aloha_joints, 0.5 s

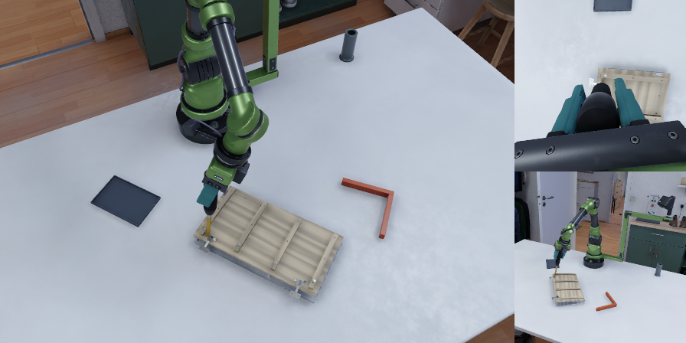R joints 0 12 -7 107 -46 79 -68, 345 -124 186, -12 -38 -92, -76 63 -16, 39. Camera 854 -260 967, -53 26 -81, 45 90 0
[-0.003, 0.209, -0.130, 1.876, -0.801, 1.385, -1.181, 0.41]

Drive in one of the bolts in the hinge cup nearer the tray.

[-0.002, 0.166, -0.102, 1.941, -0.842, 1.290, -1.389, 0.00]
